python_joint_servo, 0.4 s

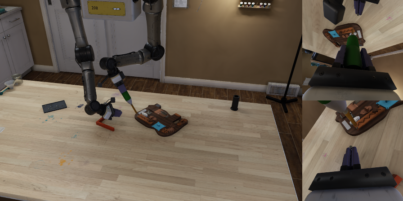R joints 4 -11 -16 41 50 -79 59, 211 67 813, -51 71 -48, 85 51 -15, 2. L joints -17 3 -40 112 -25 -115 -28, 189 93 978, -10 39 -92, -89 -45 -10, 37. Torso joints 717. Base. Camera 1520 552 1780, -83 -18 -53, -21 98 0
right.servo_j([0.075, -0.184, -0.281, 0.723, 0.866, -1.376, 1.030])
right.gripper.move(0.002)
left.servo_j([-0.300, 0.048, -0.696, 1.951, -0.429, -2.007, -0.497])
left.gripper.move(0.037)
torso.move(0.717)
base.move(0.000, 0.000, 0.000)

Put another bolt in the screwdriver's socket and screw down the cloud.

right.servo_j([0.073, -0.185, -0.282, 0.730, 0.864, -1.378, 1.034])
right.gripper.move(0.000)
left.servo_j([-0.353, 0.058, -0.639, 2.142, -0.350, -1.993, -0.945])
left.gripper.move(0.000)
torso.move(0.716)
